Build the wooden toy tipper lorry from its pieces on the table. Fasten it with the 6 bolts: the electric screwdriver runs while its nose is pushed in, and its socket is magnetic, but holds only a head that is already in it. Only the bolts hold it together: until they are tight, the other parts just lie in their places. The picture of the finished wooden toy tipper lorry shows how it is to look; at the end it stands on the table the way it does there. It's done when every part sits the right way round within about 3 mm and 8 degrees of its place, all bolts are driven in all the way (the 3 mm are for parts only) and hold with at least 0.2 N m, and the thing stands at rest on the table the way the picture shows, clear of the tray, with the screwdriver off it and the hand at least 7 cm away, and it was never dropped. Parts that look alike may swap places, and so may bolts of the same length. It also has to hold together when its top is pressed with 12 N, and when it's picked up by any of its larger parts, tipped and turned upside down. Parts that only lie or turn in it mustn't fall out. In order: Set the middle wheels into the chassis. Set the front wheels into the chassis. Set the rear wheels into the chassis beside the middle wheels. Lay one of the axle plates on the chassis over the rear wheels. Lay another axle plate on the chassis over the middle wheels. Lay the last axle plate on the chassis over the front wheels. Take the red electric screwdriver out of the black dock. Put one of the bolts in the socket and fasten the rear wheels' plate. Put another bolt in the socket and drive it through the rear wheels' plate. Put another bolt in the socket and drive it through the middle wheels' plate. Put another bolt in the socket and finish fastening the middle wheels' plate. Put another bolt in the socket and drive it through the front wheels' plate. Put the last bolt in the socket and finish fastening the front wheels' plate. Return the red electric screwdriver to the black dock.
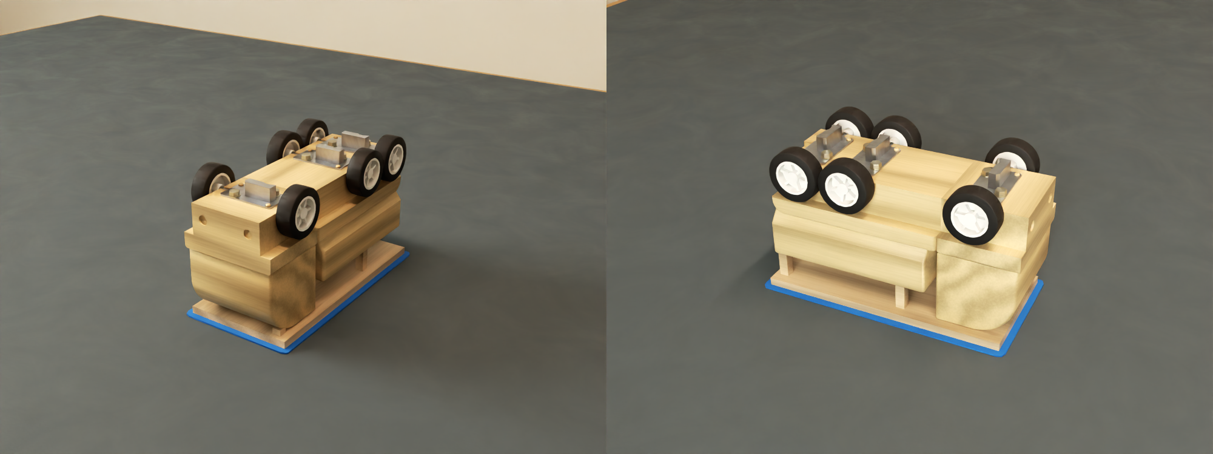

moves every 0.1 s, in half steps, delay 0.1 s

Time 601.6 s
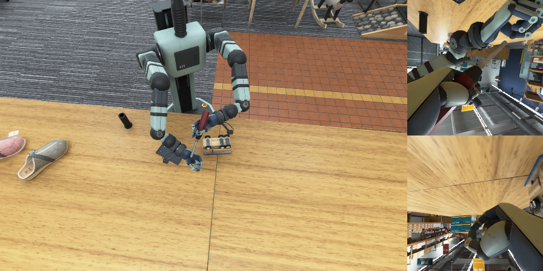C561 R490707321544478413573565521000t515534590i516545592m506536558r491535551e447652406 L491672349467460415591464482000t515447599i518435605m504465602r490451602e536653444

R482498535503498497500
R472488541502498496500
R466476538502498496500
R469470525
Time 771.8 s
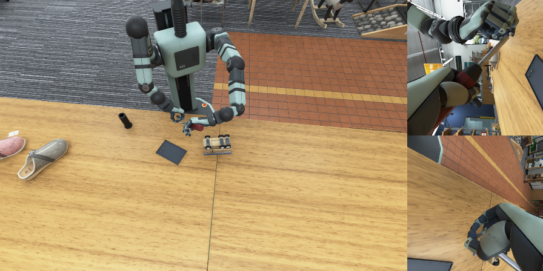C561 R461714393502589454580525554000t515534591i516544592m506536558r491535552e431608435 L478697365446564445584543468000t515447598i518435605m504467602r490451602e536661443

hold
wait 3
Ri500498499
hold
hold
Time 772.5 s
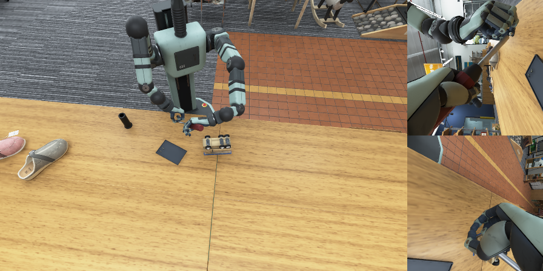C561 R461714393502589454580525554000t515534591i516544592m506536558r491535552e431608435 L478697365446564445584543468000t515447598i518435605m504467602r490451602e536661443

hold
hold
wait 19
R501498502500504497500
R504496502504510492500
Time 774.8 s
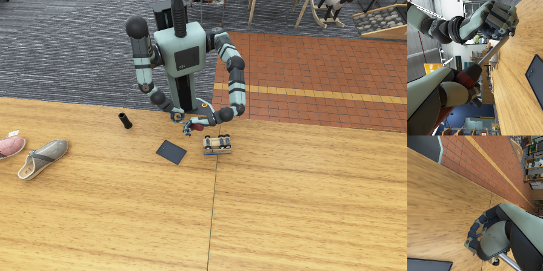C561 R461714393502589454580525554000t515534591i516544592m506536558r491535552e431608435 L478697365446564445584543468000t515447598i518435605m504467602r490451602e536661443

R504494502504512489500
R503494500504514486500
R503494500504514486500
R503494500503514487500 Lm501506497
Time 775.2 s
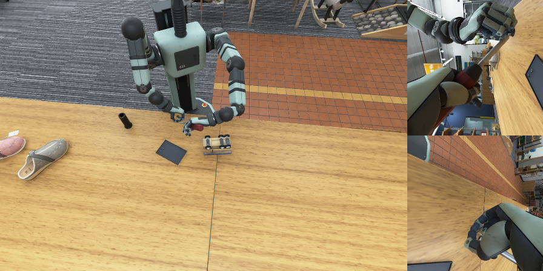C561 R462714392506590457587516546000t515534591i516544592m506536558r491535552e427608434 L478697365446564445584543468000t515447598i518435605m504467602r490451602e536661443

R506494501503514487500
R506494501504512489500 Lm501507496
R503496500504508492500
R503496500
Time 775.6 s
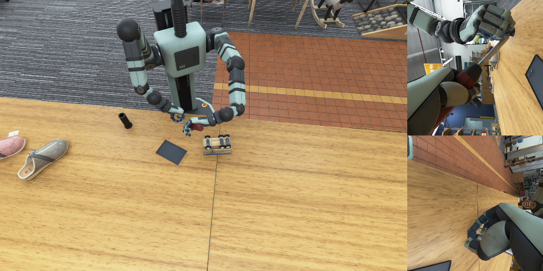C561 R463713392510591459592508538000t515534591i516544592m506536558r491535552e423609432 L478697365446564445584543468000t515446598i518435605m504466602r490451602e536661443

R503496500
R504496502
R504496502
hold
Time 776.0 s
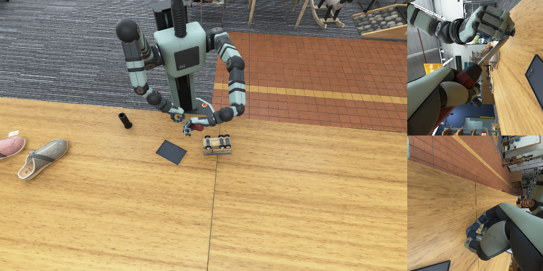C561 R463712391510591459592506538000t515534591i516544592m506536558r491535552e422609432 L478697365446564445584543468000t515446598i518435605m504467602r490451602e536661443

R503498503
R504498505
R504498505496492508500
R503498503494480518500
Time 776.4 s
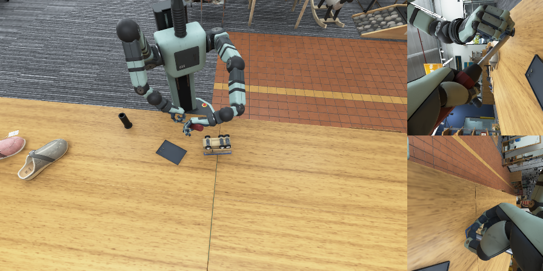C561 R464712392510591459592507538000t515533591i516544592m506536558r491535552e422609432 L478697365446564445584543468000t515446598i518435605m504467602r490451602e536661443

R501498502493474523500
R500498500493472523500
R498498501495480517500t501502499
R498498501
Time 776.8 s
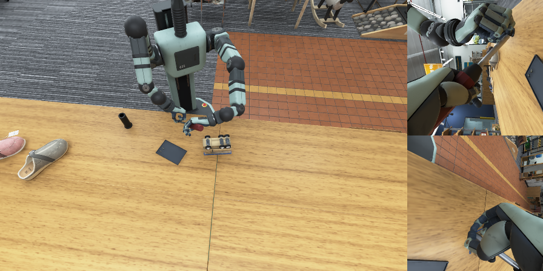C561 R464712391503590456581523554000t515533591i516544592m506536558r491535552e430608435 L478697365446564445584543468000t515446598i518435605m504467602r490451602e536661443

hold
hold
R498500504
R497502505
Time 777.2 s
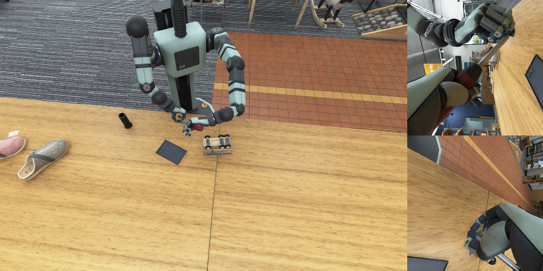C561 R463712391503590456580525555000t515533591i516544592m506536558r491535552e431608435 L478697365446564445584543468000t515446598i518435605m504467602r490451602e536661443

R495504507
R495504509
R493506511
R494508508t499502499
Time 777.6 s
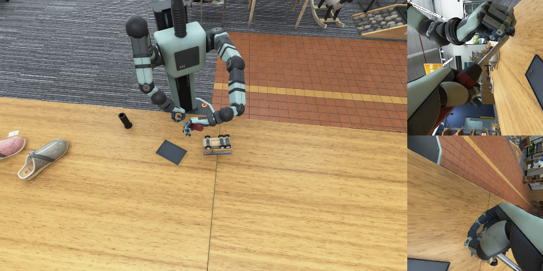C561 R462713392503590456580525555000t515534590i516543591m506536558r491535552e431608435 L478697365446564445584543468000t515446598i518435605m504467602r490451602e536661443

R495506507
hold
hold
hold
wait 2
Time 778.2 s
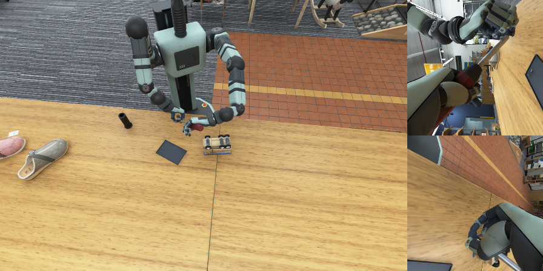C561 R461715393503590456580525555000t514534590i516543591m506536558r491535552e431608435 L478697365446564445584543468000t515446598i518435605m504467602r490451602e536661443

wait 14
Lt501476483
hold
Lt502476482
Lt502474481
hold
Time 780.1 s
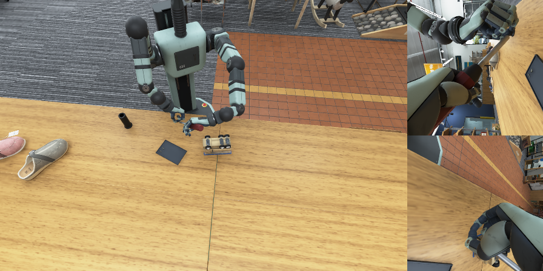C561 R461714393503590456580525555000t514534590i516543591m506536558r491535552e431608435 L478697365446564445584543468000t515447599i518435605m504467602r490451602e536661443

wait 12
Lt502475481
hold
hold
Lt502476482
hold
hold
hold
hold
hold
hold
hold
hold
L501496504
R492502506500508497500 L512488498497500497500
R483506511502520490500 L526478494492500494500
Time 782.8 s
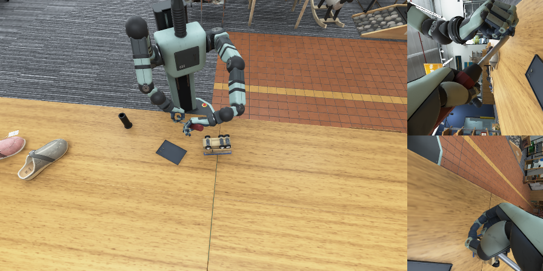C561 R461714393503590456580525555000t514534590i516543591m506536558r491535552e431608435 L478697365446564445584543468000t515446598i518435605m504467602r490451602e536661443

R481508502505534483500t501500500i500500499 L545470492483498485500
R484508490506544479500t500498500i499503500m500500502r500499502 L561464492474496475500
R485508484508550478500t500496500i499505501m499500504r500499503 L572462493468496467500
R486508483508552478500t500496500r500500503 L573464495464496465500m501508495
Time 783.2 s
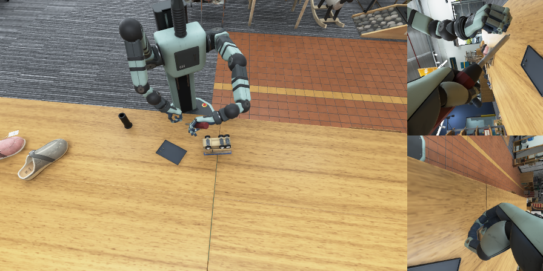C561 R458716393502591458592514535000t515534590i516544591m506536559r491534552e424609432 L487691362454562437589530465000t515446598i518435605m504467602r490451602e538656444

R485508481509552480500m500500502r500500502 L574468496464496465500
R486510483509550480500 L570472497465496464500
R486508483508552481500i500501500 L568478499467494462500m501507496
R483508483506552482500 L566482498468494464500
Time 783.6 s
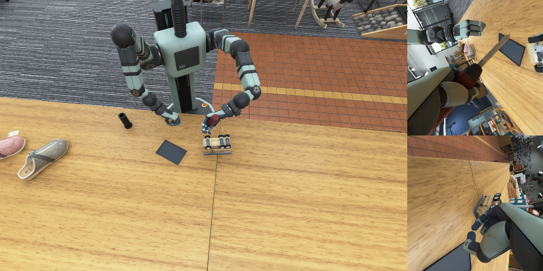C561 R455719388502593464600497498000t515530590i515548592m505536562r491534555e417612427 L504685360472553420593496464000t515446598i518435605m504467602r490451602e538642449

R483508483507552484500 L557494500473494467500
R485508481507552484500 L544506500479494474500
R488508482507554484500 L527516501486496483500
R488508482507554484500 L511522501
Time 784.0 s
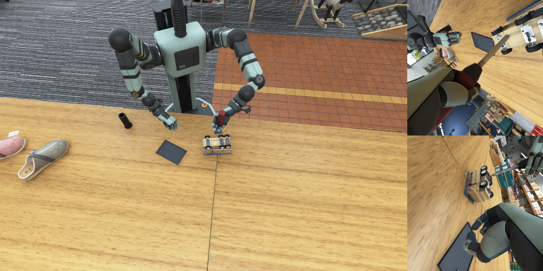C561 R451721384501595469590486459000t515530590i515549592m505536562r492534555e415614425 L516683358487540409590467472000t515446598i518435605m504467602r490451602e534632453

R488508482507552487500 L503516503
R488508482507552487500
R486508483507554487500 L499498506
R485508484507554487500
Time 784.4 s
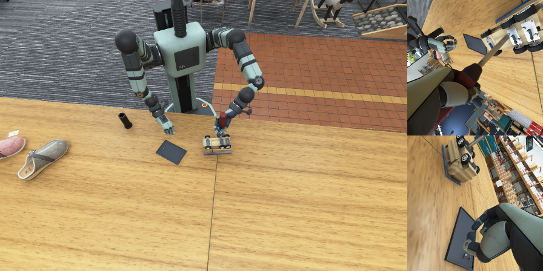C561 R448723380500597475565481427000t515530590i515549592m505536562r492534555e422615424 L518687358489538408589463474000t515446598i518435605m504467602r490451602e533633453

R485508481507554489500
R485508481507556489500e613516524
R486508483507556489500e593520522
R486508483507556489500e556518511
